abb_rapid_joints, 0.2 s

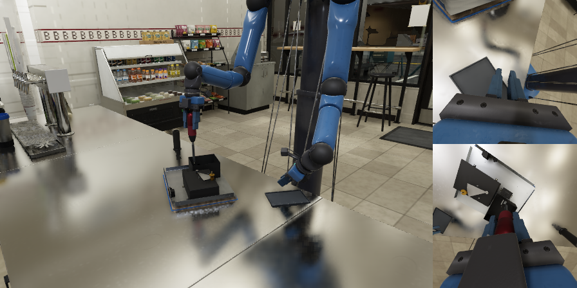R joints -8 17 90 2 -98 -8, 563 -142 248, 15 5 -99, 28 -96 -1, 36. L joints 25 6 59 37 -90 75, 386 208 61, -6 -69 -72, -94 -20 26, 16. Torso joints 844. Base. Camera 1234 821 597, -60 -72 -35, -76 65 -3
T_ROB_R: MoveAbsJ [-8.0,16.6,90.4,1.6,-98.4,-7.7], vmax, fine, tool0;
T_ROB_R: g_MoveTo 35.7;
T_ROB_L: MoveAbsJ [24.7,6.3,58.7,37.1,-89.7,74.5], vmax, fine, tool0;
T_ROB_L: g_MoveTo 16.2;
Set_torso [843.6];
Set_base [0.0,0.0,0.0];

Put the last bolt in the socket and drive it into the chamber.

T_ROB_R: MoveAbsJ [-8.1,16.1,86.6,1.0,-93.9,-6.9], vmax, fine, tool0;
T_ROB_R: g_MoveTo 0.4;
T_ROB_L: MoveAbsJ [24.8,6.2,58.6,37.1,-89.7,74.5], vmax, fine, tool0;
Set_base [0.0,0.1,0.0];
